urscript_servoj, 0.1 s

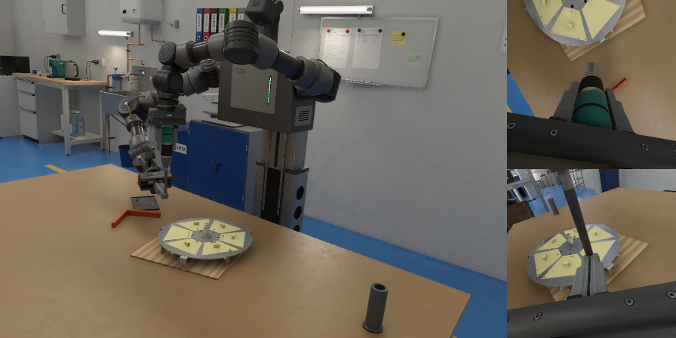R joints 54 42 -106 99 15 9 -125, 498 -63 882, 33 91 -24, 94 -34 0, 1. L joints 109 -9 -108 82 -72 21 66, 500 -52 1052, 1 0 -100, 90 -43 0, 36. Torso joints 791. Base. Camera 1362 953 1353, -77 -58 -26, -61 79 7
servoj([0.9511, 0.7260, -1.8443, 1.7237, 0.2687, 0.1591, -2.1902]) # right
rq_move(253) # right
servoj([1.9064, -0.1598, -1.8848, 1.4331, -1.2568, 0.3726, 1.1606]) # left
rq_move(172) # left
set_torso([0.791])
set_base([0.000, 0.000, 0.0000])

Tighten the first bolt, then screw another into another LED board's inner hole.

rq_move(255) # right
servoj([1.9081, -0.1587, -1.8834, 1.4343, -1.2573, 0.3742, 1.1599]) # left
rq_move(255) # left
